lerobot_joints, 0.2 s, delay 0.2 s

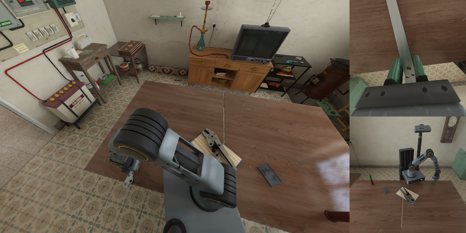R joints -66 39 114 -2 27 -92, 231 368 69, 1 -3 -100, -34 -94 3, 27. Torso joints 518. Base. Camera 15 157 779, 61 -8 -78, -13 -99 0
{"j1.pos": -65.7, "j2.pos": 39.4, "j3.pos": 114.1, "j4.pos": -1.6, "j5.pos": 27.4, "j6.pos": -92.4, "grip.pos": 29, "t1.pos": 518.3, "forward.pos": 0.0, "left.pos": 0.0, "turn_left.pos": 0.0}

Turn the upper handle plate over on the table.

{"j1.pos": -67.1, "j2.pos": 43.0, "j3.pos": 113.7, "j4.pos": -1.8, "j5.pos": 24.0, "j6.pos": -97.1, "grip.pos": 2, "t1.pos": 518.3, "forward.pos": 0.1, "left.pos": 0.0, "turn_left.pos": 0.0}
